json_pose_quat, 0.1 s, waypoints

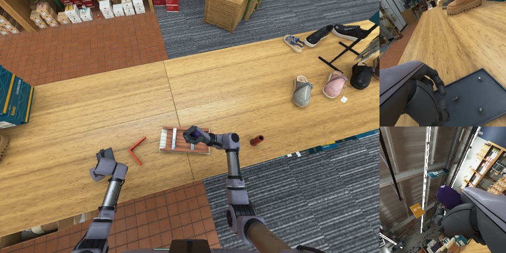R 372 33 1062, -52 83 19, 79 39 48, 0, tips 35 64 102, 21 39 66, 5 38 66, -11 34 62, -26 31 59. L 286 507 785, 23 7 -97, 45 -89 5, 0, tips 16 -36 108, 22 -57 109, 5 -44 74, -11 -40 66, -27 -37 59. Base. Head 0 69. Camera 216 0 1645, 36 0 -93, 0 -100 0
{"right": {"position": [0.372, 0.033, 1.062], "rotation": [0.560, -0.157, -0.617, -0.530], "gripper": 0.000, "thumb": [0.035, 0.064, 0.102], "index": [0.021, 0.039, 0.066], "middle": [0.005, 0.038, 0.066], "ring": [-0.011, 0.034, 0.062], "little": [-0.026, 0.031, 0.059]}, "left": {"position": [0.286, 0.507, 0.785], "rotation": [0.006, -0.964, -0.235, -0.122], "gripper": 0.000, "thumb": [0.016, -0.036, 0.108], "index": [0.022, -0.057, 0.109], "middle": [0.005, -0.044, 0.074], "ring": [-0.011, -0.040, 0.066], "little": [-0.027, -0.037, 0.059]}, "base": [0.000, 0.000, 0.000], "head": [0.000, 1.200]}

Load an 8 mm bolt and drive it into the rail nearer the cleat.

{"right": {"position": [0.372, 0.034, 1.062], "rotation": [0.558, -0.158, -0.620, -0.529], "thumb": [0.035, 0.065, 0.102], "index": [0.020, 0.046, 0.059], "middle": [0.008, 0.047, 0.058], "ring": [-0.009, 0.042, 0.053], "little": [-0.026, 0.040, 0.047]}, "left": {"position": [0.287, 0.508, 0.783], "rotation": [0.007, -0.965, -0.235, -0.121], "thumb": [0.015, -0.035, 0.108]}, "head": [0.004, 1.200]}
